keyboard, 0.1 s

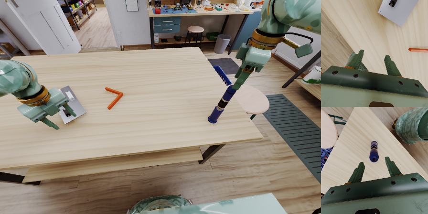R 275 258 331, 0 100 1, -48 1 -88, 60. L -382 387 247, 0 100 0, 55 0 83, 60. Base. Camera 520, 0 78 63, 100 0 0

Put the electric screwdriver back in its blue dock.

R> d1 r2
